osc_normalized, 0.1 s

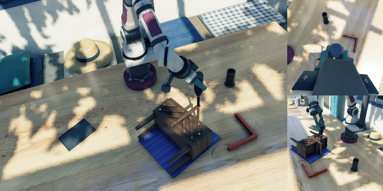R 360 176 245, -16 51 -85, 95 30 0, 32. Camera 971 -83 947, -67 5 -74, 24 96 -14

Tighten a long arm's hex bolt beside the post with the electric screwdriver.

[0.001, -0.001, 0.006, 0.001, 0.003, 0.014, 1.00]
